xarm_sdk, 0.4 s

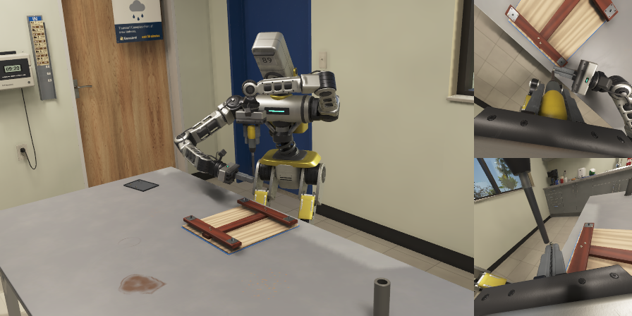R 437 -12 877, 0 97 -23, 100 0 0, 2. L 430 -1 1038, 0 0 -100, 0 -100 0, 34. Base. Camera 2179 682 1529, -88 -38 -29, -38 92 -5
right.set_servo_cartesian([437.4, -11.9, 877.3, -179.4, -76.5, 89.5])
right.set_gripper_position(12)
left.set_servo_cartesian([430.1, -0.5, 1038.3, -180.0, -0.2, 0.0])
left.set_gripper_position(264)
base.move(0.0, 0.0, 0.0)

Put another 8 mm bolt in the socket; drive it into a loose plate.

right.set_servo_cartesian([437.3, -11.9, 877.4, -179.4, -76.5, 89.5])
right.set_gripper_position(0)
left.set_servo_cartesian([437.7, -1.2, 1035.5, -180.0, -0.2, 0.0])
left.set_gripper_position(0)
